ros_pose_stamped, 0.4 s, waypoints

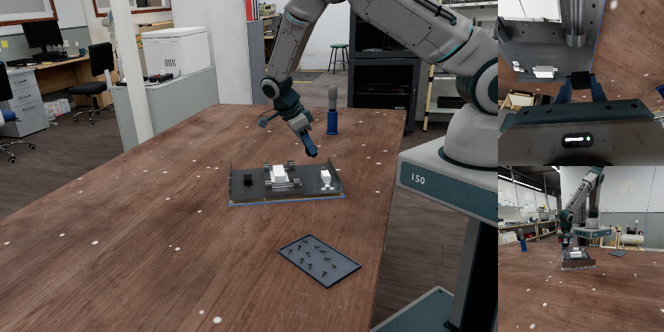R 182 -423 83, -39 16 -91, -39 -92 0, 33. Base. Camera 864 394 497, -45 -80 -40, -85 52 -7
pose: {position: {x: 0.1817, y: -0.4226, z: 0.0826}, orientation: {x: -0.957, y: 0.194, z: 0.213, w: 0.041}}
gripper: {position: 0.0332}
base: {forward: 0.0000, left: 0.0000, turn_left: 0.000}

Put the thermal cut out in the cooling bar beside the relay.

pose: {position: {x: 0.2597, y: -0.3992, z: 0.0785}, orientation: {x: -0.944, y: 0.249, z: 0.210, w: 0.054}}
gripper: {position: 0.0276}
